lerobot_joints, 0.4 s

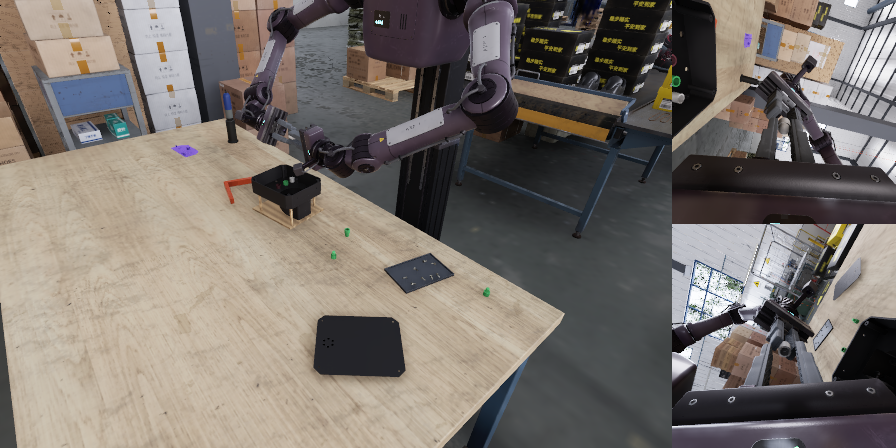R joints 38 61 -83 89 -6 62 98, 401 -119 1001, 0 100 1, 50 1 -87, 28. L joints 43 37 -92 89 2 38 -37, 400 -93 1000, 0 -100 0, 17 0 98, 15. Torso joints 863. Base. Camera 958 787 1394, -52 -65 -55, -78 63 1
{"right_j1.pos": 37.9, "right_j2.pos": 61.1, "right_j3.pos": -83.3, "right_j4.pos": 89.4, "right_j5.pos": -6.3, "right_j6.pos": 62.0, "right_j7.pos": 98.0, "right_grip.pos": 26, "left_j1.pos": 43.3, "left_j2.pos": 36.8, "left_j3.pos": -91.9, "left_j4.pos": 89.2, "left_j5.pos": 1.9, "left_j6.pos": 37.6, "left_j7.pos": -36.9, "left_grip.pos": 13, "t1.pos": 863.4, "forward.pos": 0.0, "left.pos": 0.0, "turn_left.pos": 0.0}

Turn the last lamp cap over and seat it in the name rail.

{"right_j1.pos": 37.8, "right_j2.pos": 61.1, "right_j3.pos": -83.3, "right_j4.pos": 89.4, "right_j5.pos": -6.3, "right_j6.pos": 62.0, "right_j7.pos": 98.0, "right_grip.pos": 2, "left_j1.pos": 43.3, "left_j2.pos": 36.8, "left_j3.pos": -91.9, "left_j4.pos": 89.2, "left_j5.pos": 1.9, "left_j6.pos": 37.6, "left_j7.pos": -36.9, "left_grip.pos": 0, "t1.pos": 863.3, "forward.pos": 0.0, "left.pos": 0.0, "turn_left.pos": 0.0}
